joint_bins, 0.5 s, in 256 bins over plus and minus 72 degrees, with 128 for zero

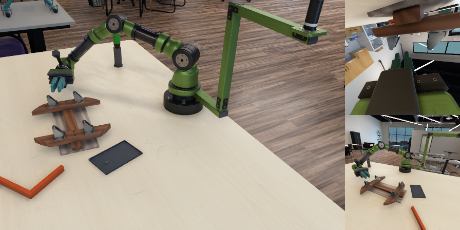R joints 52 69 14 66 23 119 5, 473 -174 101, 40 92 -2, -92 40 -1, 13. Camera 602 977 674, -42 -74 -54, -88 47 3

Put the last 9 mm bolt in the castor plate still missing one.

98 98 109 149 134 106 172 35
